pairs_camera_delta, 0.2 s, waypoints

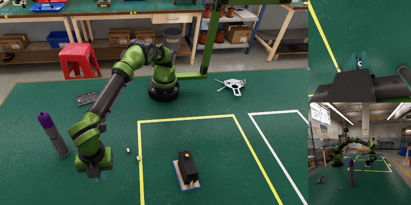R -166 231 604, -1 73 69, -99 7 -9, 13. Camera 683, 0 -73 -68

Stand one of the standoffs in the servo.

position x=+49 y=-5 z=-23 rotation rx=+0.0 ry=-0.3 rz=-0.3 grip=-4
